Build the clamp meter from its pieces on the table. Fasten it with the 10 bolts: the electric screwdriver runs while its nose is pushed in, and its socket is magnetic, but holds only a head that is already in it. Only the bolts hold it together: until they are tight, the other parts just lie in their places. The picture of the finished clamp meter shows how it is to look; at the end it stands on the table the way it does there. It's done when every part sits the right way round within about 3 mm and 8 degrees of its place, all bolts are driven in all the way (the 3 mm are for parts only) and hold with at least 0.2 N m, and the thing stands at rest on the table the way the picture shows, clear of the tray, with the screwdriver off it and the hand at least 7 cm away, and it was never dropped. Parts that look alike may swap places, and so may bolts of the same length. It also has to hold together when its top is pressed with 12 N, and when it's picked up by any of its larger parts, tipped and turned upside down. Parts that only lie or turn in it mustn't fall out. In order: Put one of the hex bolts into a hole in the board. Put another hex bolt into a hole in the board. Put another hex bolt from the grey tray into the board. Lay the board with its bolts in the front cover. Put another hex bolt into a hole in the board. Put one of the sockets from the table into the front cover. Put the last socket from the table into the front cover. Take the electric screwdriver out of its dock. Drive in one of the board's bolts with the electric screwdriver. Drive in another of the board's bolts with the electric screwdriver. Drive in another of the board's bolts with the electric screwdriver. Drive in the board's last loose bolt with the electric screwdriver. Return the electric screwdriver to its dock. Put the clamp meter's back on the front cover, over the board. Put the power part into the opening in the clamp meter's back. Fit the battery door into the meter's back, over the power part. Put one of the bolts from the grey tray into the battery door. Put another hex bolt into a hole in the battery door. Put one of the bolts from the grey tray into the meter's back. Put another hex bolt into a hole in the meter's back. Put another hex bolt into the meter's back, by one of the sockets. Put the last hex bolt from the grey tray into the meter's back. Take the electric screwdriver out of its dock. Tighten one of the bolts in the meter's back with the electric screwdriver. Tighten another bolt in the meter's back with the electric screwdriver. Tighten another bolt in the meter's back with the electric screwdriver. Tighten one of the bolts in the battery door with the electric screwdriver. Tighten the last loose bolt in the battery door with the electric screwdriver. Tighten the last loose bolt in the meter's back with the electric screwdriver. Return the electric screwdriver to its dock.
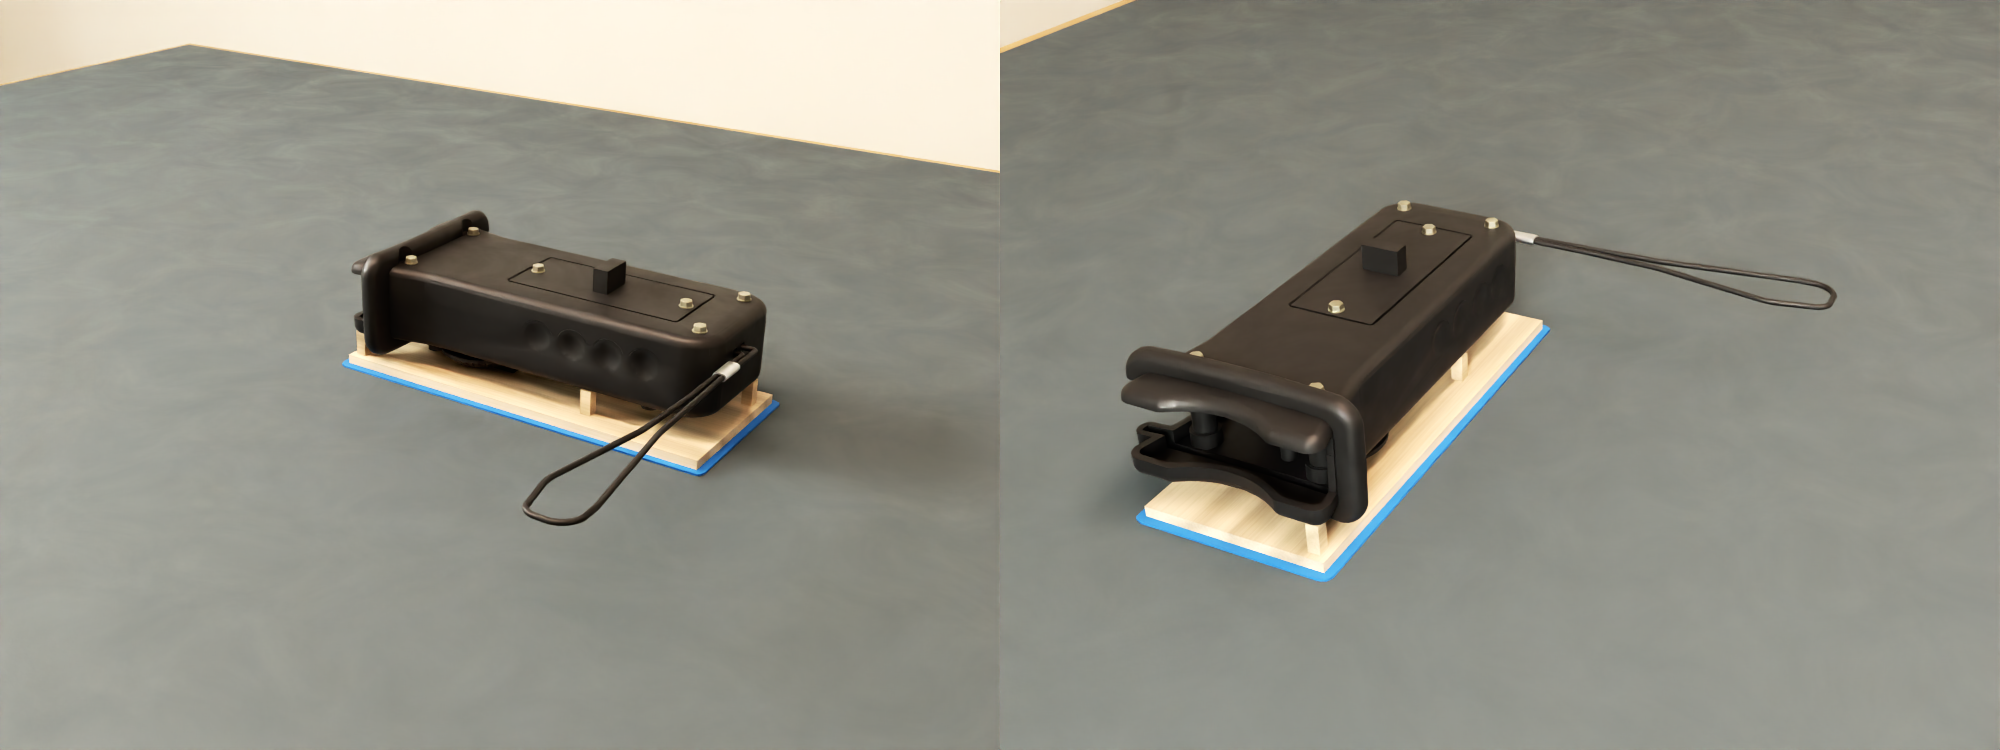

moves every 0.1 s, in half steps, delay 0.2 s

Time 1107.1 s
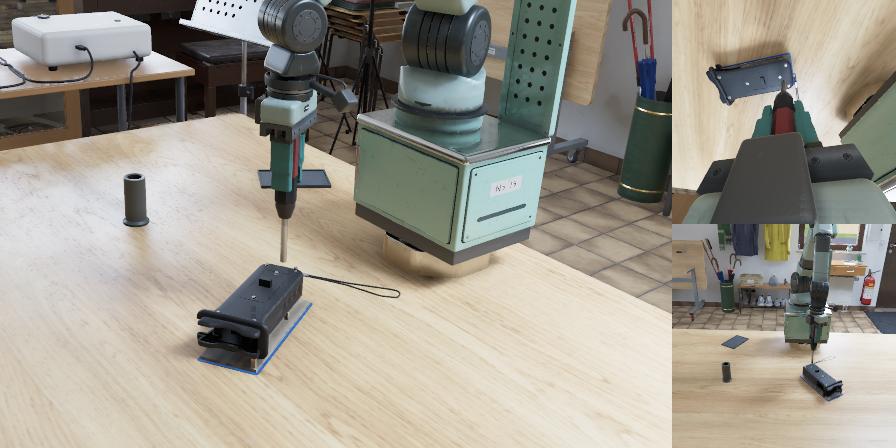C523 R493609535501600501532499595030e528483562

R513496505
R505496502
hold
hold
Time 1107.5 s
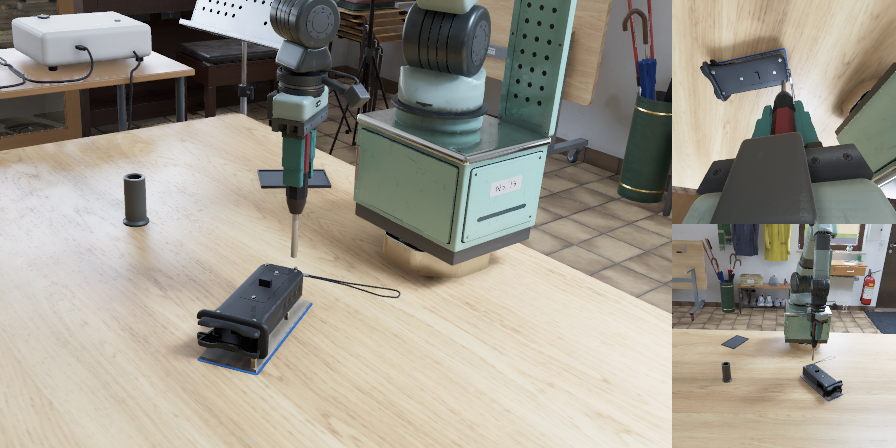C523 R495609536501600501532499595030e530482564

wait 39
R502506499
R505518496
R506522495
hold
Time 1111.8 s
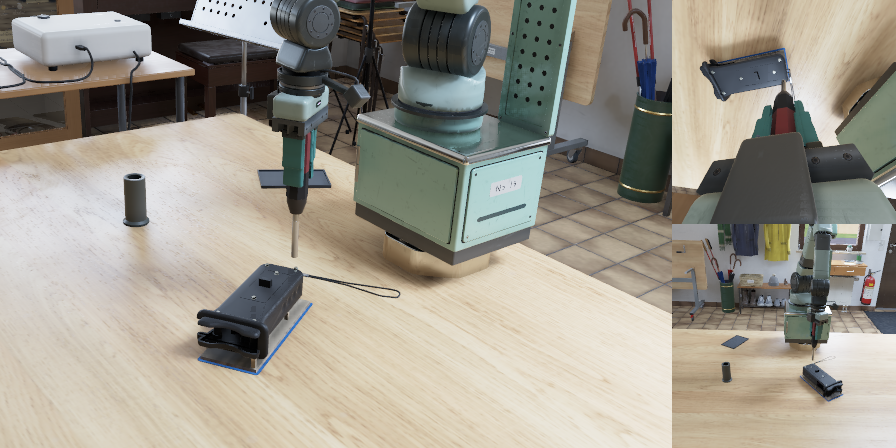C523 R495610536501600501532499595030e529483562

R502502499
hold
hold
hold
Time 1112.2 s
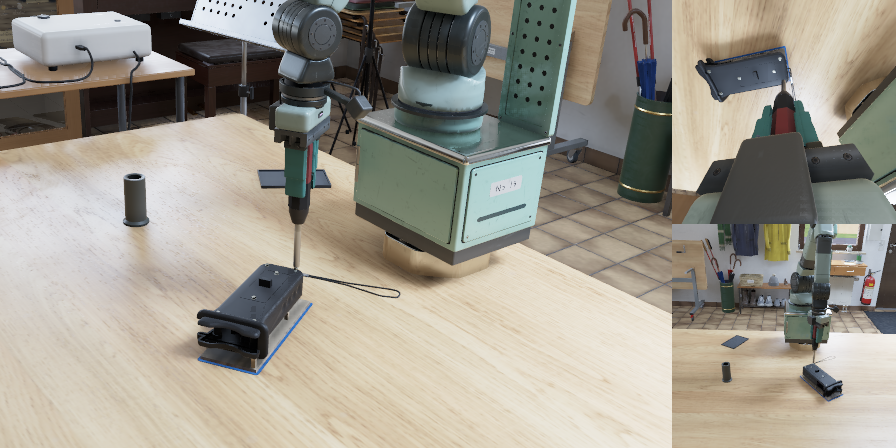C523 R496612535501600501532499595030e528484561

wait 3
R500500500
R498502501
R499502503
R501500502
R503498501
R501498502
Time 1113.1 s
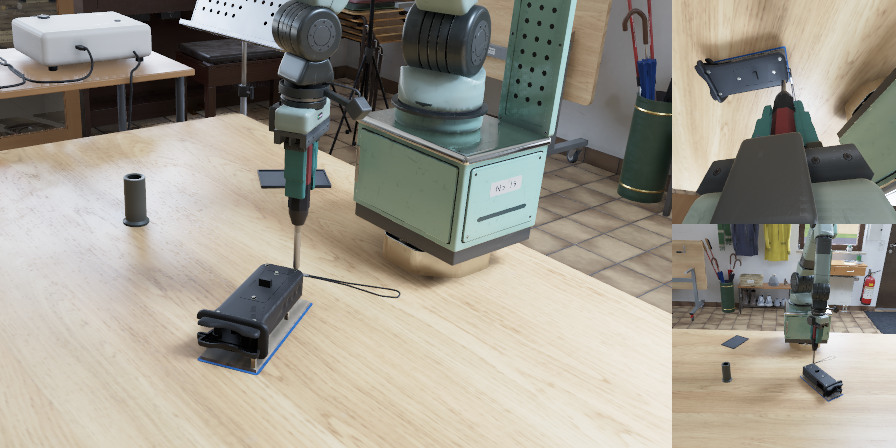C523 R496613535501600500532499595030e528484561

R497498504
R499500503
hold
hold
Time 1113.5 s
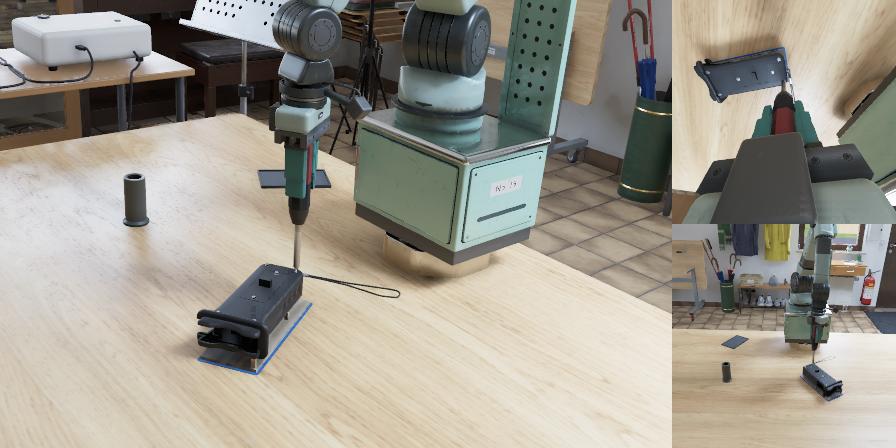C523 R496613536501600501532499595030e528484561

hold
hold
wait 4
R499502498
R499506498
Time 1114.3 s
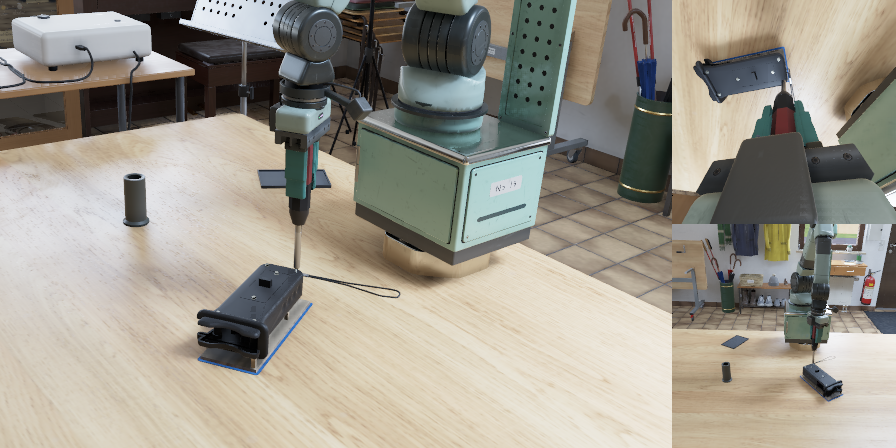C523 R496613536501600501532499595030e528484561

R500510500
hold
hold
R503506501
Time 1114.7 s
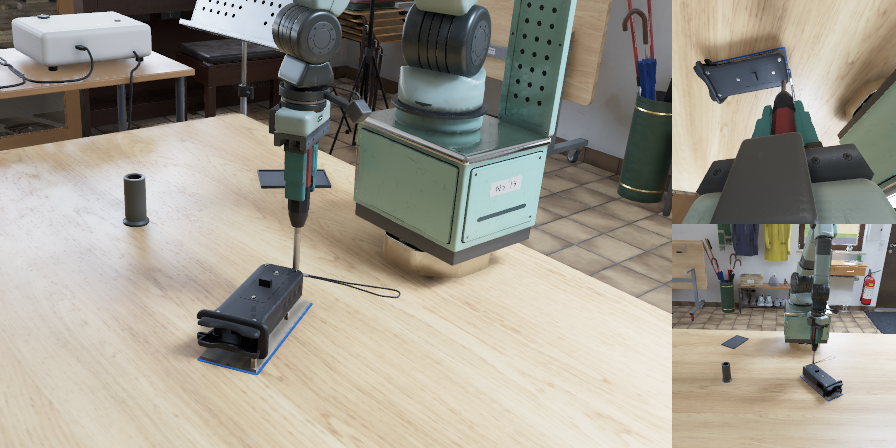C523 R496614536501600500532499595030e527484560

R503508501
hold
R501508502
hold
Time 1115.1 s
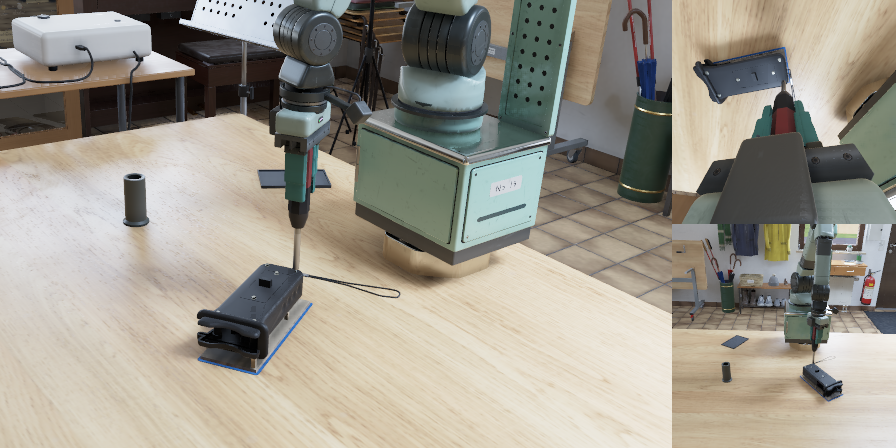C523 R496614536501600501532499595030e527485560

hold
R503508501
hold
R501508502
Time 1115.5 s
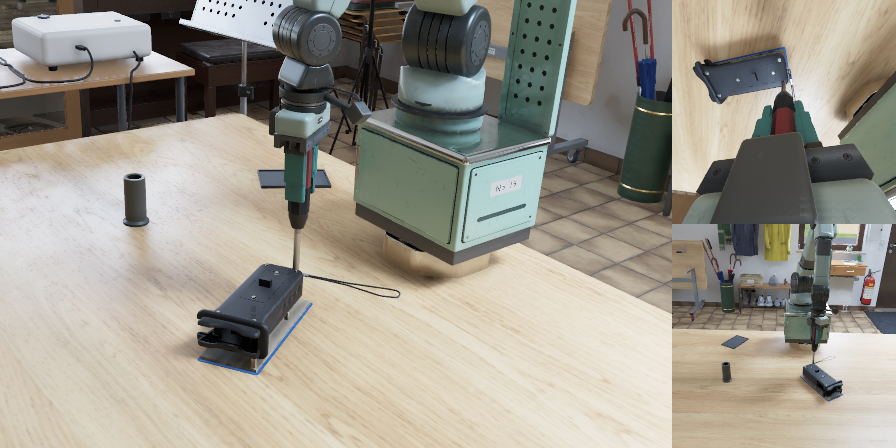C523 R496615536501600501532499595030e527485559

R501508502
hold
R503508501
R503510501
